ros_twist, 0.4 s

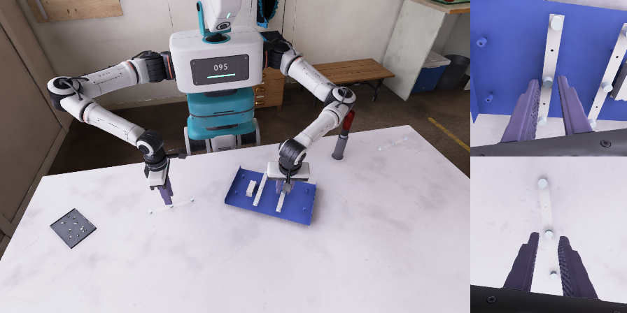R 400 -248 55, 0 0 -100, 100 -10 0, 27. L 441 168 46, -26 6 -96, -24 -97 0, 25. Base. Camera 1037 -87 801, -73 10 -68, 17 98 -4

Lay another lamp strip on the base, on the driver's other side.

right_twist: {linear: {x: 0.000, y: 0.000, z: -0.019}, angular: {x: 0.00, y: 0.00, z: 0.00}}
right_gripper: {position: 0.028}
left_twist: {linear: {x: -0.001, y: -0.001, z: 0.027}, angular: {x: 0.00, y: 0.00, z: 0.00}}
left_gripper: {position: 0.025}
cmd_vel: {linear: {x: 0.000, y: 0.000}, angular: {z: 0.000}}
